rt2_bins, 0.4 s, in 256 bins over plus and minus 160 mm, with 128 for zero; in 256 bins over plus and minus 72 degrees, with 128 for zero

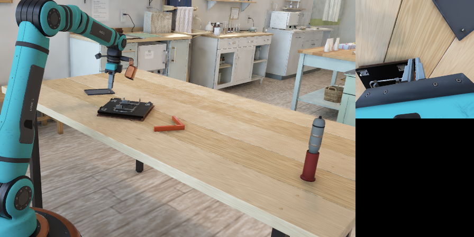R 736 312 844, -7 9 -99, 79 61 0, 6. Base. Camera -366 -1097 1297, 72 62 -32, 67 -74 7

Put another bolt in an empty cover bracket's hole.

0 122 91 116 147 142 124 255 128 128 128
